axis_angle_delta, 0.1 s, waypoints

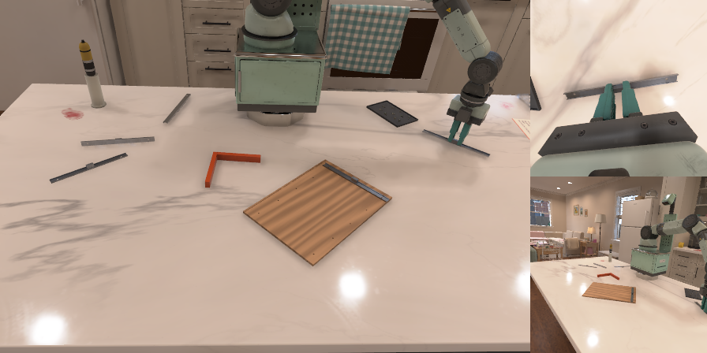R 181 539 25, 0 1 -100, 66 75 1, 17. Camera 1155 -93 649, -78 5 -62, 3 100 4

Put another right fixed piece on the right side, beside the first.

position: 0.4 -0.4 1.9; rotation: -0.27 -0.20 0.94 0.2; gripper: 1.0
